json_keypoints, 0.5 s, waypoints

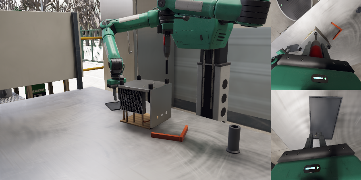R 473 -291 38, 0 0 -100, 99 -14 0, 20. L 465 99 347, 0 0 -100, 69 72 0, 34. Camera 1343 864 438, -64 -73 -24, -75 67 -3
{"right": {"points": [473.8, -291.3, 158.3, 453.5, -288.4, 38.4, 493.5, -294.0, 38.3]}, "left": {"points": [464.5, 98.5, 467.0, 483.4, 118.1, 347.0, 445.7, 79.1, 347.0]}}

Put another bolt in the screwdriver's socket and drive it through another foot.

{"right": {"points": [471.6, -292.3, 145.8, 452.2, -288.9, 25.7, 492.2, -294.7, 25.9]}, "left": {"points": [464.2, 98.2, 468.0, 479.5, 114.3, 348.0, 448.9, 82.5, 347.9]}}
